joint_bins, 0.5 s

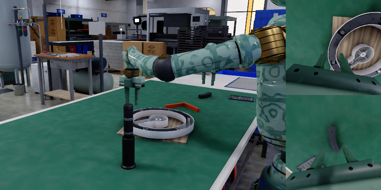R joints 84 31 -65 52 106 -113 -37, 644 -321 95, 0 0 -100, 100 3 0, 55. L joints 79 39 -62 65 108 -117 -9, 612 341 97, -1 1 -100, -93 -36 1, 38. Torso joints 258. Base. Camera -243 1053 417, 72 -65 -25, -67 -74 1

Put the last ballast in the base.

117 124 128 124 114 145 121 119 128 128 128 128 128 128 128 87 128 128 128 128
